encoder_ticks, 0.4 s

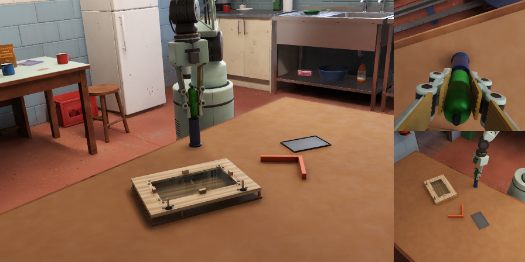R joints 115 19 133 6 23 -35, -186 -495 137, 1 -8 -100, 100 9 0, 31. Torso joints 5. Base. Camera -544 -1841 574, 25 90 -35, 96 -28 -5
3358,2269,3563,2111,2312,1647,31,5,0,0,2048

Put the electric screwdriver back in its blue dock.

3359,2270,3563,2113,2311,1645,55,5,0,0,2048
